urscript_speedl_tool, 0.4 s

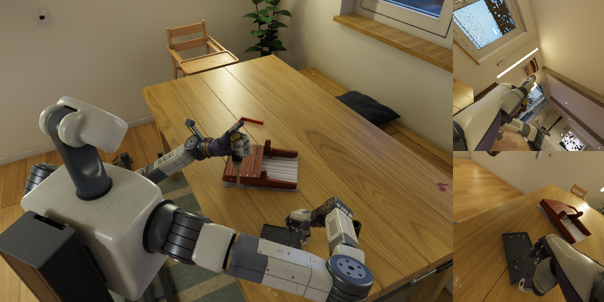R 167 985 724, -18 98 -11, -54 0 84, 12, tips 17 28 106, 17 68 107, 7 44 74, -10 41 66, -21 39 60. L -7 622 765, 28 -24 -93, -89 30 -35, 0, tips 68 -93 80, 22 -49 87, 5 -44 82, -11 -42 78, -29 -46 75. Base. Camera 1037, -4 63 78, 100 7 0

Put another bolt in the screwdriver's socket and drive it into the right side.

speedl(in_tool([-0.001, 0.001, 0.095, -0.01, 0.00, 0.03]), a=5) # right
rq_move(255) # right
set_thumb([0.005, 0.046, -0.015]) # right
set_index([0.006, -0.040, -0.014]) # right
set_middle([0.000, 0.000, -0.013]) # right
set_ring([0.000, 0.000, -0.009]) # right
set_little([0.002, 0.000, -0.008]) # right
speedl(in_tool([0.000, 0.000, 0.000, 0.00, 0.00, 0.00]), a=5) # left
rq_move(255) # left
set_thumb([0.000, 0.000, 0.000]) # left
set_index([0.000, 0.000, 0.000]) # left
set_middle([0.000, 0.000, 0.000]) # left
set_ring([0.000, 0.000, 0.000]) # left
set_little([0.000, 0.000, 0.000]) # left
set_base([0.000, 0.000, 0.000])
